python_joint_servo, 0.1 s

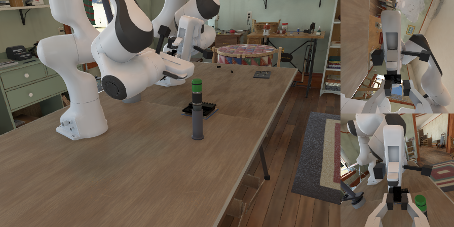R joints -35 1 8 145 71 108 -133, 442 -313 1080, 2 100 8, 97 0 -26, 12. L joints 32 26 25 105 125 44 -43, 438 -287 1091, 0 -100 -4, 26 -4 97, 19. Camera 875 -1063 1251, -47 79 -39, 87 49 -6
right.servo_j([-0.603, 0.009, 0.141, 2.535, 1.236, 1.879, -2.319])
right.gripper.move(0.012)
left.servo_j([0.554, 0.452, 0.438, 1.826, 2.182, 0.767, -0.759])
left.gripper.move(0.019)

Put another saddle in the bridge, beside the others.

right.gripper.move(0.007)
left.gripper.move(0.008)
